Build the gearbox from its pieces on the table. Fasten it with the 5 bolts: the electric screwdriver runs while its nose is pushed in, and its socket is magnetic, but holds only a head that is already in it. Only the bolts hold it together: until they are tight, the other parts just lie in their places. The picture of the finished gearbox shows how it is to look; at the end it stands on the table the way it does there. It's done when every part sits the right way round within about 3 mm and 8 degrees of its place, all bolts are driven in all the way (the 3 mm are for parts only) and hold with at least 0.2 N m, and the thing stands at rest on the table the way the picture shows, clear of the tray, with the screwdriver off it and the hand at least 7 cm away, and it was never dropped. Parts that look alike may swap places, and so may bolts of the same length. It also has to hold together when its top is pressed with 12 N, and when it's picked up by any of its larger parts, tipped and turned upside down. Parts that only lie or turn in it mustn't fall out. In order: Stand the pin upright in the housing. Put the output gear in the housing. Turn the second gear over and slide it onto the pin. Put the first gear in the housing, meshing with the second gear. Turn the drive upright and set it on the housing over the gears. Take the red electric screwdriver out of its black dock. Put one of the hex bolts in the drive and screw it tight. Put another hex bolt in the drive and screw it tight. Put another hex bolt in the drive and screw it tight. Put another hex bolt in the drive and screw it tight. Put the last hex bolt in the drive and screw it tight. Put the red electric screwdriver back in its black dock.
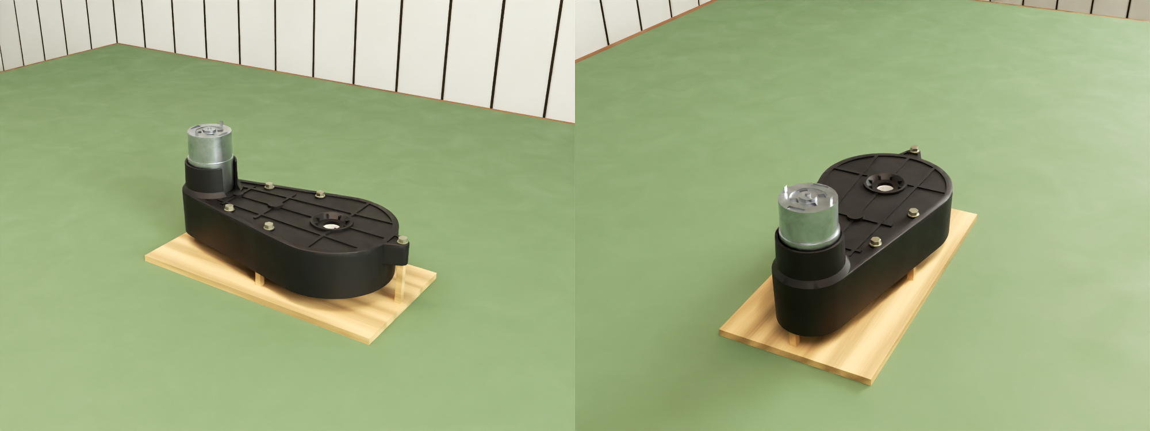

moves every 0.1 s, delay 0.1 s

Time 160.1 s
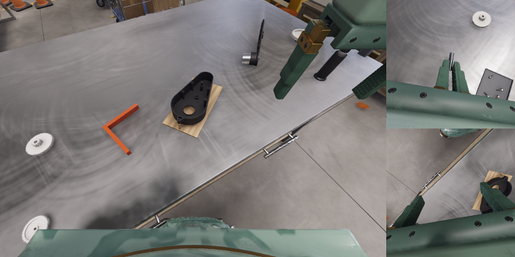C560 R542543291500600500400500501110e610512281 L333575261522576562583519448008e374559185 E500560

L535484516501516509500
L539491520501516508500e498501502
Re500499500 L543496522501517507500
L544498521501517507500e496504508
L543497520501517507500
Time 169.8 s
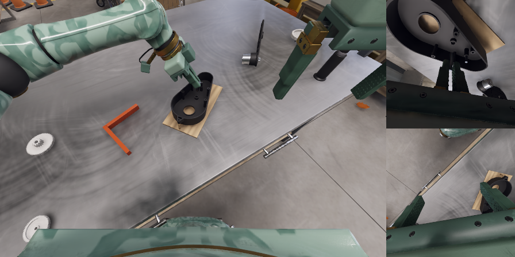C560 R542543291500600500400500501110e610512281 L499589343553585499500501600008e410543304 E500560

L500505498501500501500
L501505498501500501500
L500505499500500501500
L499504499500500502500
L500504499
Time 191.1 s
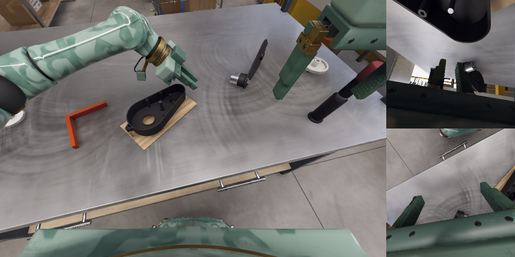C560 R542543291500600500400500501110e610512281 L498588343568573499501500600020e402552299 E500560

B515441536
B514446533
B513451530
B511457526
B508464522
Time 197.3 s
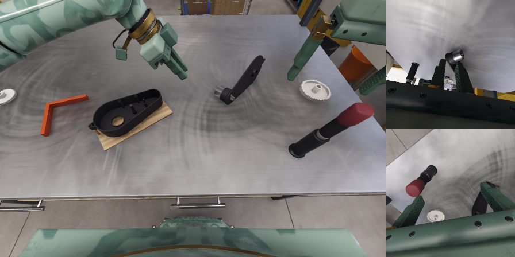C560 R557550305500600500406500533110e618518274 L488575338554584499501500600020e398537299 E500560

R529513525500518500500 L456500477500500511500
R528513524500518499500 L454501476500500511500
R527513525501519499500 L453500477499501511500
R529513526501519499500 L453500478499501511500
R530513527501518500500 L453500478499500511500
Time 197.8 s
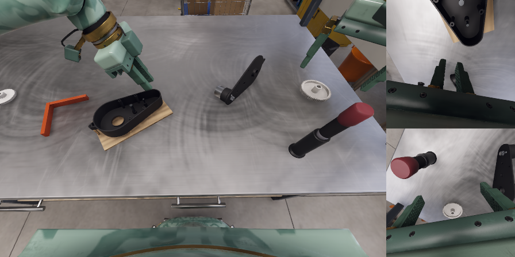C560 R572558318500600499423501563110e622523270 L464574327536593500501500600020e383531289 E500560

R530513527501518500500 L453501478499500512500
R529512527501518499500 L454501478500500512500
R528514527501519499500 L455500478500500511500
R526515526501519499460 L455500479499501511500
R525518523501518499460 L460500482499501510500
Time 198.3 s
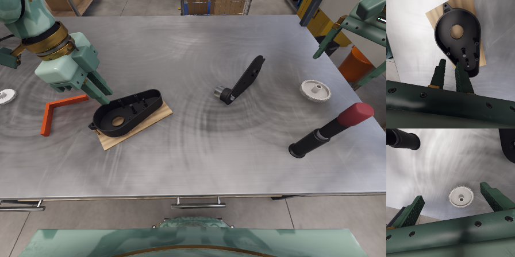C560 R589566333500600499449501586110e621526271 L439575315517599500501500600020e370528274 E500560

R525521522501518500460 L465500485499500508500
R524524520501518500468 L473500488499500507500
R521526519501518499500 L481500491499500505500
R518527518501516499500 L489501494500500503500
R515527516501513500500
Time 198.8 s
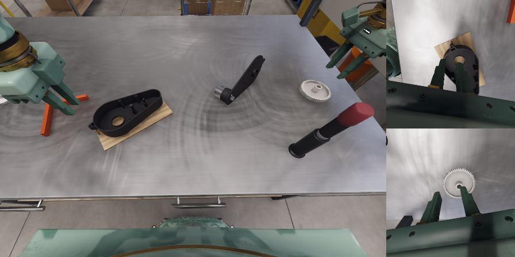C560 R602578345501600499482501598038e619532275 L422575308503600499501501600020e364528263 E500560

R511524512501510500500
R507521509501507500500
R503515506501504500500
R501510502
R500505500
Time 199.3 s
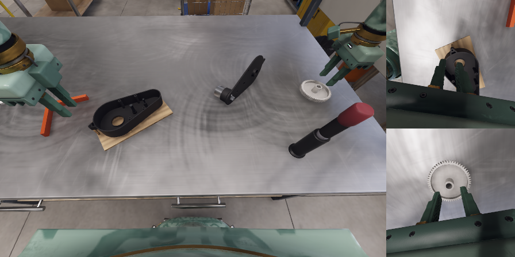C560 R608591351500600499500501600038e616537279 L421575307502600500501500600020e363528262 E500560

hold
hold
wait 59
R500500500
R499502499
R498505498500501500500
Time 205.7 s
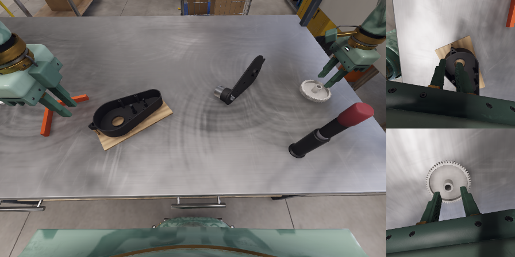C560 R608592351500600499499501600038e616538279 L421575307502600500501500600020e363528262 E500560

R498509498
R498512498501501499500
R498513497
R499511498501501500500
R500508499
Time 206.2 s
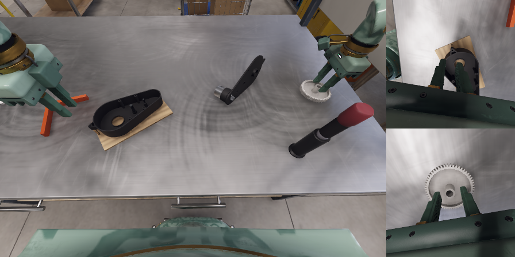C560 R607598350501600500501500600038e617541278 L421575307502600499501500600020e363528262 E500560

R500505500
R499503500
hold
hold
R500499499500500500462
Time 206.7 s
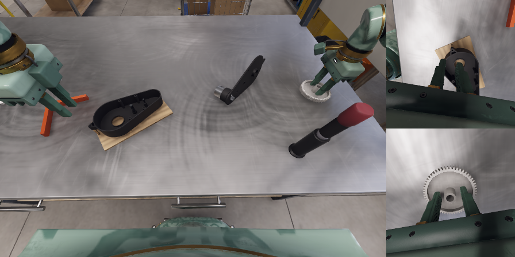C560 R606601350501600500502500600038e617542278 L421575307502600500501500600020e363528262 E500560

hold
hold
hold
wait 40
R500497500
R500493500
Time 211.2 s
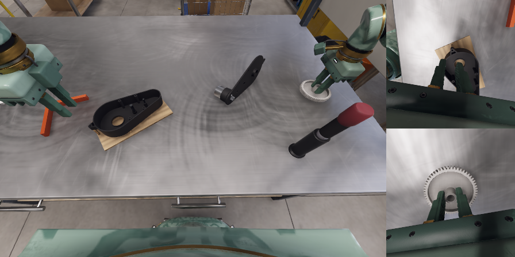C560 R606601350501600500502500600021e617542278 L421575307502600500501500600020e363528262 E500560

R500487499
R501481499
R501474500
R500468501
R499462501
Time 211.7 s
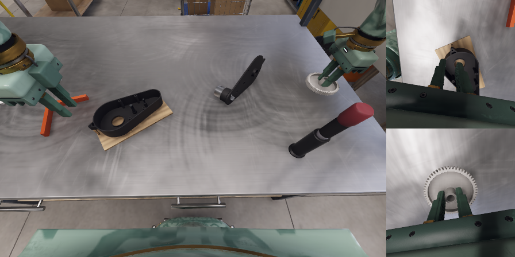C560 R607591350501600501502499600021e617538278 L421575307502600500501500600020e363528262 E500560

R499459500
R500461499
R501465499
R501472499
R500479499
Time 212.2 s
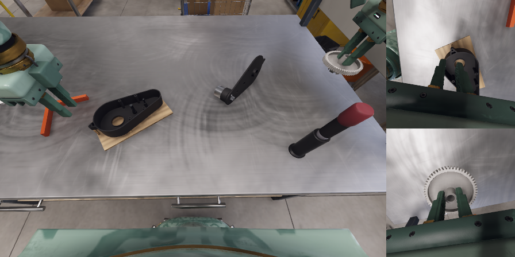C560 R607570350501600501502499600021e616528279 L421575307502600500501500600020e363528262 E500560

R500488500
hold
hold
R500500499
hold
B500504500
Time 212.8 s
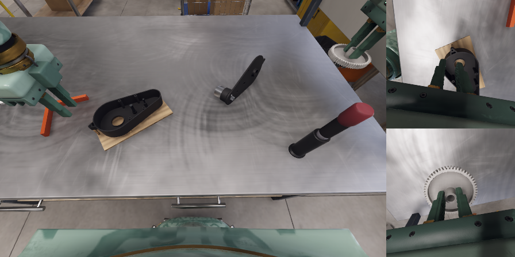C560 R607566350501600500502500600021e615525279 L421575307502600499501500600020e363528262 E500560

B500511500
B500520500
B500529500
B500537500
B499544499
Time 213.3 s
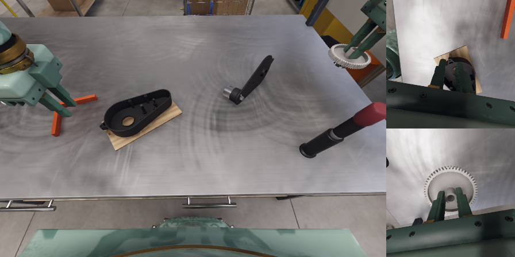C560 R607567350501600500502500600021e617525279 L421575307502600500501500600020e365528262 E500560

B499551499
R499498499 B500557500
B500560500
B499562500
B499564499
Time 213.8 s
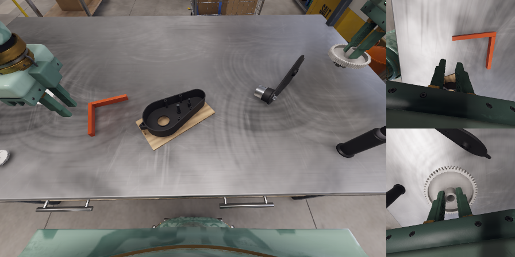C560 R607566350501600500502500600021e619525279 L421575307502600499501501600020e367528262 E500560

B500564499
B500562500
B499559500
B499555500
B500550500
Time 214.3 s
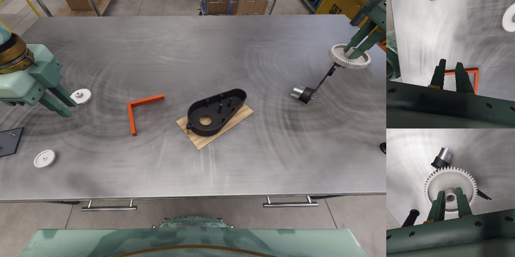C560 R607566350501600500502500600021e618525279 L421575307502600499501501600020e367528262 E500560

B500543500
L501499500 B500535499
B500527499
B500518500
B500509500
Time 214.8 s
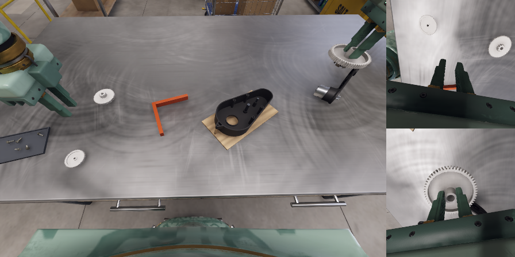C560 R607566350501600500502500600021e616525279 L421575307502600500501500600020e365528262 E500560

hold
hold
hold
hold
hold
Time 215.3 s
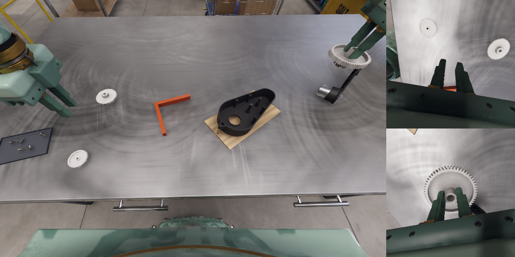C560 R607566350501600500502500600021e615525279 L421575307502600499501500600020e364528262 E500560

hold
hold
hold
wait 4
R495499497500498500500
R488499495500495500500
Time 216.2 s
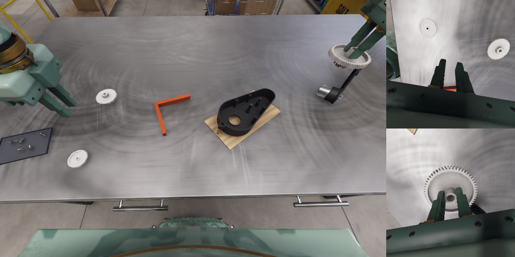C560 R606566350501600500501500600021e615525279 L421575307502600500501500600020e363528262 E500560

R480500491500491500500
R473501488500488500500
R465501485500486500500
R459500482499483501500
R456500481499482501500
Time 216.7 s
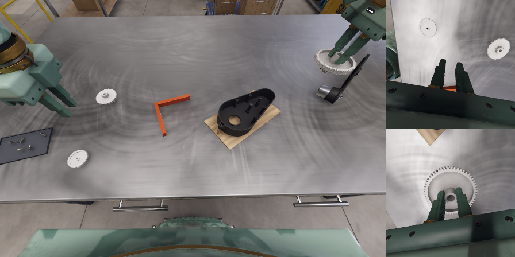C560 R592567344502600501480499598021e617526277 L421575307502600499501501600020e363528262 E500560

R455500481500482501500
R456501481500481501500
R456501481499481501500
R456500481499481500500
R456500482500481500500
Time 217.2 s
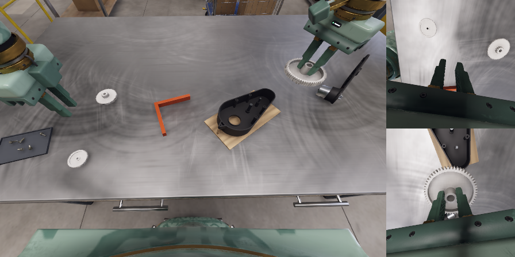C560 R568568334501600501447500585021e615526280 L421575307502600499501501600020e363528262 E500560

R456501482500481501500
R457504482499481501500
R458508482499482500500
R460512482500482500500
R464516484500482501500e483513515
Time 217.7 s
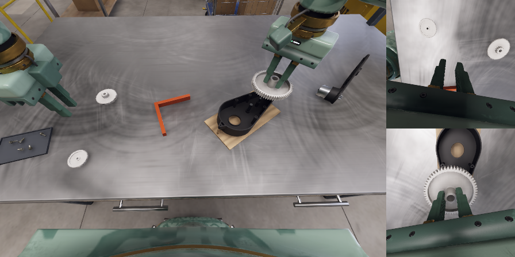C560 R544571325501600501421500561021e607526288 L421575307502600499501500600020e364528262 E500560

R468520487500484501500
R474523490500487501500
R480524492500490501500
R487520495500493501500
R493516496
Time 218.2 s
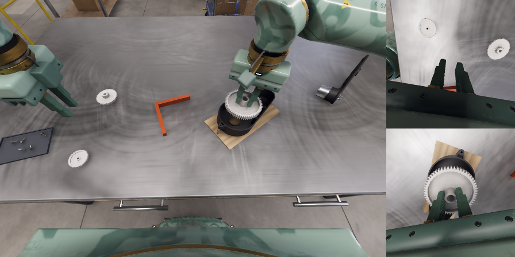C560 R530583319500600501408499539021e599534295 L421576307502600499501500600020e364528262 E500560

R497513497500499500500
R499509499
R500504499
hold
hold
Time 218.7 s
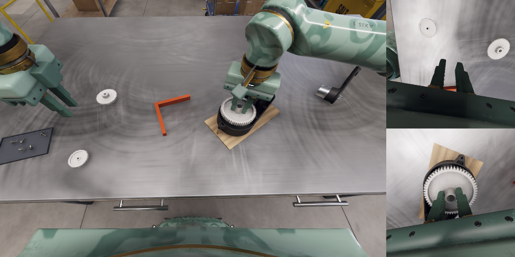C560 R529589318500600501407499537021e597537296 L421575307502600500501500600020e364528262 E500560

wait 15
R500500499
R500502499
R501503500
R501503500501499500500
R501504500
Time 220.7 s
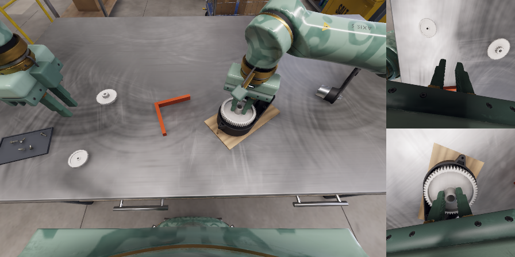C560 R529590318500600501407499537021e598538296 L421575307502600500501500600020e364528262 E500560

R501503499
R501503500500500501500
R500503500
R500504500
R500504500
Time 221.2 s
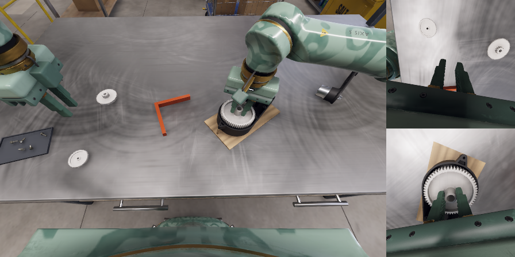C560 R529592319499600501407498536021e598539295 L421575307502600500501500600020e364528262 E500560

R500503500
R501502500
R502501500
R501501500
R500502500
